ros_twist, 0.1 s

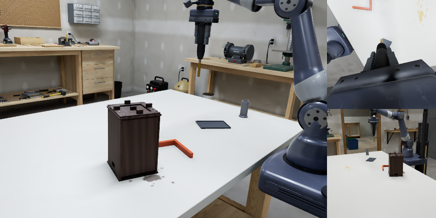R 531 25 396, 0 -1 -100, 100 2 0, 33. Base. Camera -121 951 436, 64 -71 -29, -73 -68 6

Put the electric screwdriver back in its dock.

twist: {linear: {x: -0.002, y: -0.053, z: -0.008}, angular: {x: 0.00, y: 0.00, z: 0.00}}
gripper: {position: 0.000}
cmd_vel: {linear: {x: 0.000, y: 0.000}, angular: {z: 0.00}}
